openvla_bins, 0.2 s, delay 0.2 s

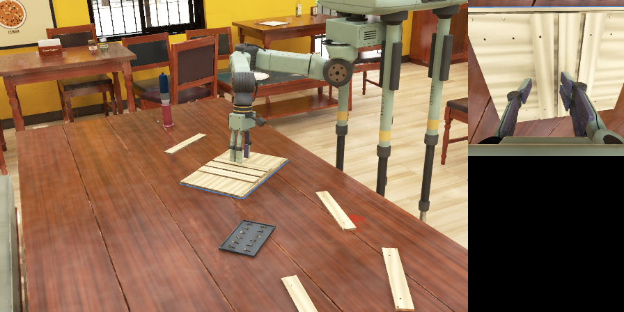R 25 -3 1654, -2 95 30, -57 23 -79, 52. Base. Camera 690, -5 -92 -39

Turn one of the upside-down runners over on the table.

103 117 146 133 166 142 110 128 128 128
